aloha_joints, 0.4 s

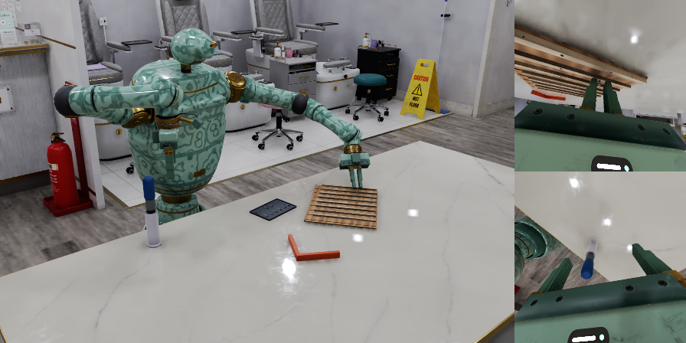R joints 148 64 -122 106 -108 116 -51, 465 -361 281, -1 0 -100, 76 -65 0, 110. L joints 69 60 -69 73 119 -50 144, 634 375 36, 49 -45 -75, 70 71 4, 13. Torso joints 238. Base. Camera 1573 -1184 816, -63 68 -38, 73 68 0
[1.199, 1.043, -1.213, 1.277, 2.081, -0.874, 2.517, 0.12, 2.578, 1.116, -2.137, 1.845, -1.886, 2.016, -0.898, 1.00, 0.238, 0.000, 0.000, 0.000]

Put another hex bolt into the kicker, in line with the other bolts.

[1.253, 1.094, -1.281, 1.479, 1.861, -0.824, 2.617, 0.12, 2.580, 1.116, -2.137, 1.847, -1.889, 2.017, -0.898, 1.00, 0.238, 0.000, 0.000, 0.000]
